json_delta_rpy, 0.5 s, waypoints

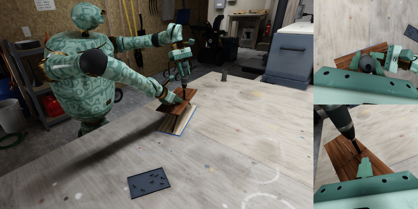R 599 -1 142, 52 62 -59, 77 -64 1, 0. L 619 44 277, 32 -26 -91, -64 -77 0, 31. Base. Camera 782 -847 601, -30 82 -48, 95 31 -6

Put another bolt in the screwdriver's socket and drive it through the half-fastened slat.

{"right": {"position": {"x": 1.2, "y": 0.2, "z": -4.5}}, "left": {"position": {"x": 0.5, "y": 0.0, "z": 0.6}, "grip": 0.00}}
